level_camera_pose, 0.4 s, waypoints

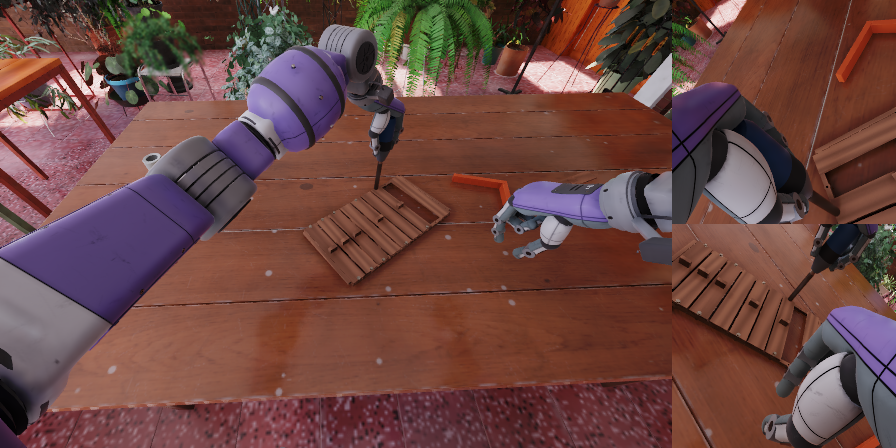R 276 340 246, 0 100 1, -53 -1 85, 9, tips 15 30 124, 15 64 125, 7 44 74, -10 40 66. L 103 338 507, -1 100 -3, -74 -2 -67, 26, tips 17 -26 124, 21 -69 125, 3 -67 124, -12 -65 122. Base. Head 13 50. Camera 474, 0 77 64, 100 0 0
R569585312500600501447499585009t500500500i500500500m500500500r500500500 L526584377499600497426498433026t500500500i500500500m500500500r500500500 B500500500 E500500

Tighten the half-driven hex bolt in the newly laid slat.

Rt500501500i500499500 L525588377498600497427496432011t502466486i499519494m501507498 E499500
